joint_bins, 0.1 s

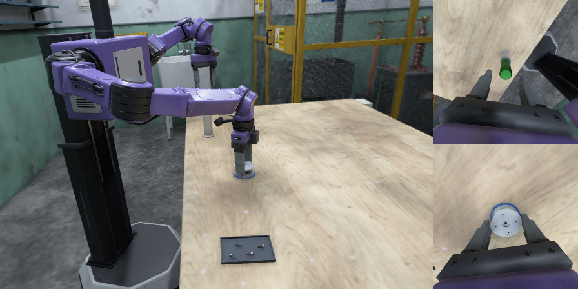R joints 82 31 84 85 -68 -93 91, 542 -112 37, 0 2 -100, 14 99 2, 65. L joints 137 69 60 139 -35 -106 -134, 334 213 227, 0 0 -100, -80 -60 0, 58. Torso joints 699. Camera 683 -969 469, -24 89 -38, 97 24 -5

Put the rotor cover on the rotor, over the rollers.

128 128 128 128 128 128 128 165 128 128 128 128 128 128 128 156 128
